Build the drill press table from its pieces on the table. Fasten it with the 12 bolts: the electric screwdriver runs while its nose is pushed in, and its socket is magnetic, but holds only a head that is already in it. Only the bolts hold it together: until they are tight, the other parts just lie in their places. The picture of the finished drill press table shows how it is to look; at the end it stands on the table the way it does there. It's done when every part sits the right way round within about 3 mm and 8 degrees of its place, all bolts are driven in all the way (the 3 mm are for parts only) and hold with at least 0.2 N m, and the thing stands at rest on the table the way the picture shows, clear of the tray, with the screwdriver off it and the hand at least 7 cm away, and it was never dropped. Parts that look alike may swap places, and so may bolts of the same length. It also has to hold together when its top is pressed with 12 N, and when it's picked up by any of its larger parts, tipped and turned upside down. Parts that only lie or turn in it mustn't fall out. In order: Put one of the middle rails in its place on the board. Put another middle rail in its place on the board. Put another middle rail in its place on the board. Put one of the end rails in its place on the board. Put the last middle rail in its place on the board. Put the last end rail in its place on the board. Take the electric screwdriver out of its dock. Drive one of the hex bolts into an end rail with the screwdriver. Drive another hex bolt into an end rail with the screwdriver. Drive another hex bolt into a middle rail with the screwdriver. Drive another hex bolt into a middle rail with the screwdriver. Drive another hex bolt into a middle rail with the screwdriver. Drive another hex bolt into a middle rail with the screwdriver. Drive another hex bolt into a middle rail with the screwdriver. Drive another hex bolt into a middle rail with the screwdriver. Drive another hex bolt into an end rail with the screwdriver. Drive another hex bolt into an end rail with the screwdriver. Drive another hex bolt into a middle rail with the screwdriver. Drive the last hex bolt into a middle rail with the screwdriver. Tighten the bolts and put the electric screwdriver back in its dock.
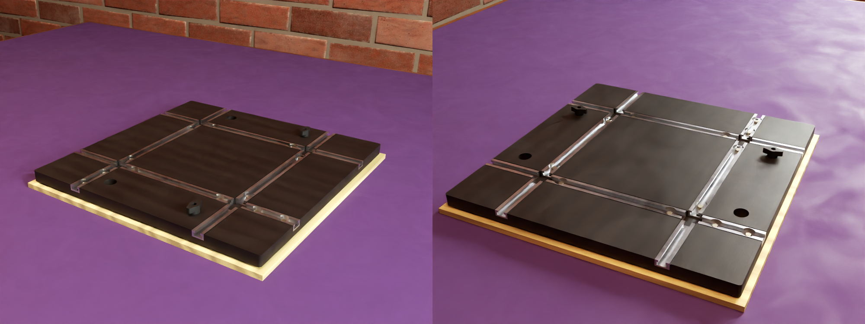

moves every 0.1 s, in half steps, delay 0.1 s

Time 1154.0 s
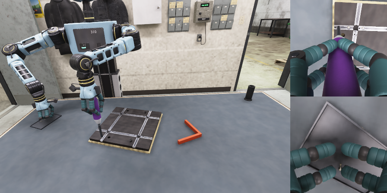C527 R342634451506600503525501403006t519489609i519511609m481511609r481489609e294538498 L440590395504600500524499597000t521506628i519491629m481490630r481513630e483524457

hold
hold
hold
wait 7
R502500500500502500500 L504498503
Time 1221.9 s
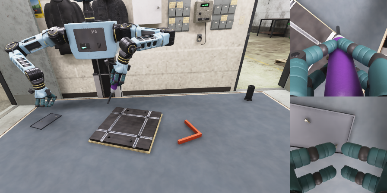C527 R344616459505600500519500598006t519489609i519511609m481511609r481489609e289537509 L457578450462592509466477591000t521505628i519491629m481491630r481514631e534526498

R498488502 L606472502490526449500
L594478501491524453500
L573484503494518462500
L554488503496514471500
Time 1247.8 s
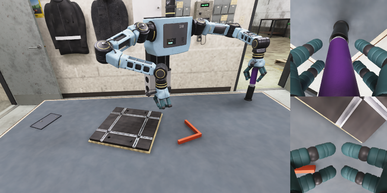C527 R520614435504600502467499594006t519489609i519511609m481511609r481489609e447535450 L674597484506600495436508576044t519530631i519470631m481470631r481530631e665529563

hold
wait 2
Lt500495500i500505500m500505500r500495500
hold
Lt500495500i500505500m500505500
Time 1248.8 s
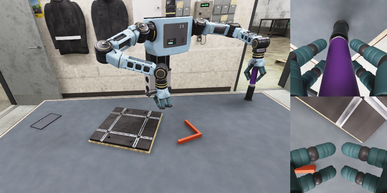C527 R520614435504600502467499594006t519489609i519511609m481511609r481489609e447535450 L674597484506600495436508576030t519523631i519476631m481477631r481523631e665529563

Lt500488496i500518494m500518494r500482494
Lt500489496
Lt500488495i500519492m500517493r500482493
Lt500489496r500484494
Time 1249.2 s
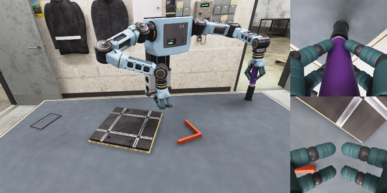C527 R520614435504600502467499594006t519489609i519511609m481511609r481489609e447535450 L674597484506600495436508576012t519515629i519486629m481488628r481513628e665529563

Lt500488496i500518492m500516493r500484493
Li500518492r500484493
Li500519492m500516493r500483493
hold
hold
hold
Li500519491
Lr500483492
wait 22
Lm501516493
Lm501516493r501483491
Lt499489496i501520490m501516493r501483491
Lr501483491
Lm501516493r501483492
Lt500488495i501521490m501517492r501482491
Li501521490m501517492r501482491
Li501521490m501517492r501482491
Lt499488496i501521490m501517492r501482491
Li501521490m501517492r501482491
Li501521490m501517492r501482491
Li501521490m501517492r501482491
Li501521490m501517492r501482491
Li501521490m501517492r501482491
Li501521490m501517492r501482491
Li501521490m501517492r501482491
Li501521490m501517492r501482491
Li501521490m501517492r501482491
Li501521490m501517492r501482491
Li501521490m501517492r501482491
Li501521490m501517492r501482491
Li501521489m501517492r501482491
Li501521489m501517492r501482491
Li501521489m501517492r501482491
Li501521489m501517492r501482491
Li501521489m501517492r501482491
Li501521489m501517492r501482491
Li501521489m501517492r501482491
Li501521489m501517492r501482491
Li501521489m501517492r501482491
Li501521489m501517492r501482491
Li501521489m501517492r501482491
Li501521489m501517492r501482491
Li501521489m501517492r501482491
Li501521489m501517492r501482491
Li501521489m501517492r501482491
Li501521489m501517492r501482491
Lt499488495i501521489m501517492r501482491
L498494502i501521489m501517492r501482491
L498486502i501521489m501517492r501482491
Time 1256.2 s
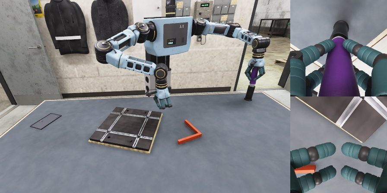C527 R520614435504600502467499594006t519489609i519511609m481511609r481489609e447535450 L674597484506600495436508576010t519513630i519487629m481489629r481512629e665529563

L497472504i501521489m501517492r501482491
L497456504i501521489m501517492r501482491
L495436505i501521489m501517492r501482491
L493424505i501521489m501517492r501482491
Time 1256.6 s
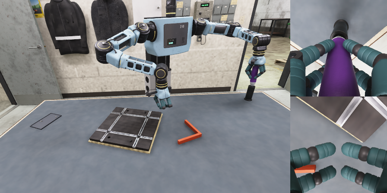C527 R520614435504600502467499594006t519489609i519511609m481511609r481489609e447535450 L674593485506600495436508576010t519513630i519487629m481489629r481512629e665528563

L493416505i501521489m501517492r501482491
L495412505i501521489m501517492r501482491
L495412505i501521489m501517492r501482491
L493412505i501521489m501517492r501482491
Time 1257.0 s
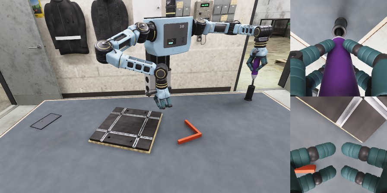C527 R520614435504600502467499594006t519489609i519511609m481511609r481489609e447535450 L674579485506600495436508576010t519513630i519487629m481489629r481512629e665525565

L493420505i501521489m501517492r501482491
L493430505i501521489m501517492r501482491
L493444505i501521489m501517492r501482491
L495458503i501521489m501517492r501482491
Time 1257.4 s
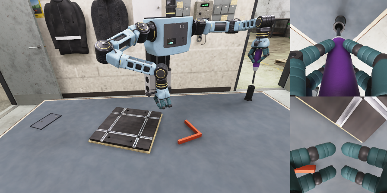C527 R520614435504600502467499594006t519489609i519511609m481511609r481489609e447535450 L673567486506600495436508576010t519513630i519487629m481489629r481512629e665523565

L495474503i501521489m501517492r501482492
L497486504i501521489m501517492r501482492
Li501521489m501517492r501482491
Li501521489m501517492r501482491
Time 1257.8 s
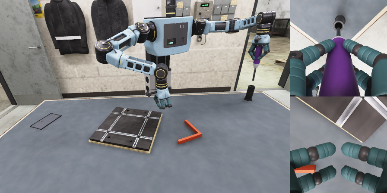C527 R520614435504600502467499594006t519489609i519511609m481511609r481489609e447535450 L672563486506600495436508576010t519513630i519487629m481489629r481512629e665522564

Li501521489m501517492r501482491
Li501521489m501517492r501482491
Li501521489m501517492r501482491
Li501521489m501517492r501482491
Li501521489m501517492r501482491
Li501521489m501517492r501482491
Li501521489m501517492r501482491 B499497497
Li501521489m501517492r501482491 B496488487
Li501521489m501517492r501482491 B491475473
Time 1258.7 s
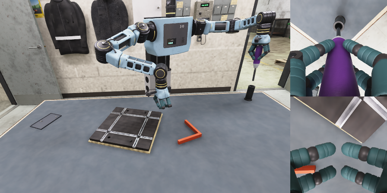C527 R519614435504600502468499595006t519489609i519511609m481511609r481489609e446535451 L672563485506600495436508577010t519513630i519487629m481489629r481512629e665522564

Li501521489m501517492r501482491 B486463459
Li501521489m501517492r501482491 B482453449
Li501521489m501517492r501482491 B480446442
Li501521489m501517492r501482491 B479443438
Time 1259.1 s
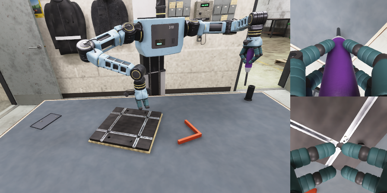C527 R486614436504600502480499598006t519489609i519511609m481511609r481489609e421535460 L644563466505600494447508584010t519513630i519487629m481489629r481512629e651522547

Li501521489m501517492r501482491 B478444438
Li501521489m501517492r501482491 B479448442
Li501521489m501517492r501482491 B482454450
Li501521489m501517492r501482491 B487464460
